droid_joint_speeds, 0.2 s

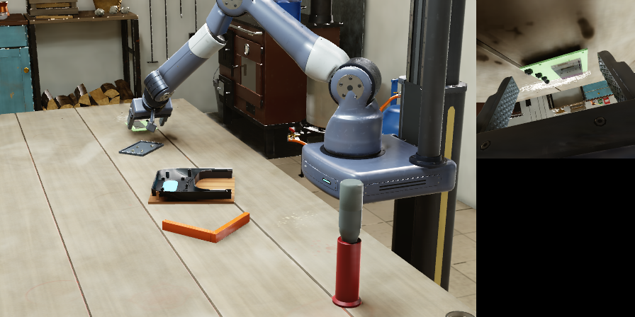R joints 41 61 70 -75 36 107, 466 -523 36, 1 -75 -66, 100 1 0, 87. Torso joints 430. Base. Camera 966 1583 604, -34 -89 -30, -94 35 -1

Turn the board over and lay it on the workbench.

[0.04, 0.15, -0.13, -0.07, -0.03, 0.05, 0.21, 0.000, 0.000, 0.000, 0.00]
